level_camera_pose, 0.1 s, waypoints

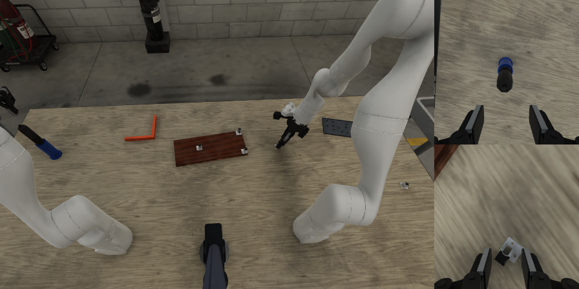R 280 779 521, -29 95 -13, 52 27 81, 34. L -698 527 471, 0 100 0, 96 0 27, 51. Camera 813, 0 84 55, 100 0 0
R570695380471595487552527581034 L326632368500600500596500527051

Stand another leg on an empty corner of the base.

R569694380484599493574516565034
